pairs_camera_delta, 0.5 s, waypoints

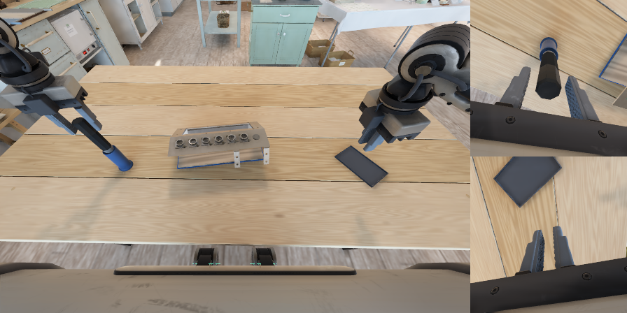R 334 -34 403, 21 55 81, 8 82 -57, 14. L -394 -77 416, 0 57 82, 97 -20 14, 50. Base. Head 0 55. Camera 492, 0 -57 -82

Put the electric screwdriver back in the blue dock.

R: position x=+0 y=+0 z=+0 | L: position x=+33 y=-13 z=-79 rotation rx=-0.1 ry=+0.0 rz=+0.0 | base forward=+0 left=+0 turn_left=+0.0
